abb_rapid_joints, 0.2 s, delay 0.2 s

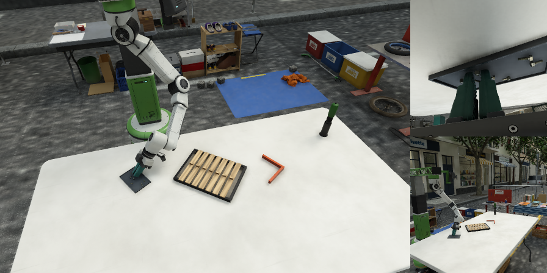R joints -75 41 115 80 -82 -46 72, 720 -89 21, 16 -63 -76, 97 26 0, 10. Torso joints 561. Base. Camera 1609 83 1032, -71 16 -68, 24 97 -3
MoveAbsJ [-75.0,40.7,114.6,80.1,-82.4,-45.5,72.5], vmax, fine, tool0;
g_MoveTo 9.5;
Set_torso [560.9];
Set_base [0.0,0.0,0.0];

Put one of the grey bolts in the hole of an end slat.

MoveAbsJ [-74.9,40.6,114.6,80.1,-82.3,-45.5,72.5], vmax, fine, tool0;
g_MoveTo 0.0;
